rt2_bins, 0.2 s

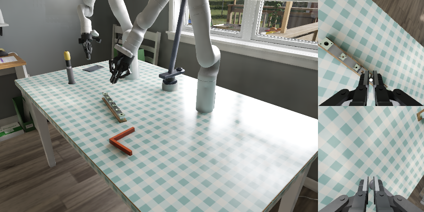R 286 -514 925, 24 37 -90, 63 64 44, 8. L 418 46 942, 46 -23 -86, 41 -81 43, 6. Camera 981 1032 1339, -59 -68 -44, -76 65 -1

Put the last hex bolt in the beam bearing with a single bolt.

0 106 106 125 117 131 135 228 132 156 114 152 135 106 255
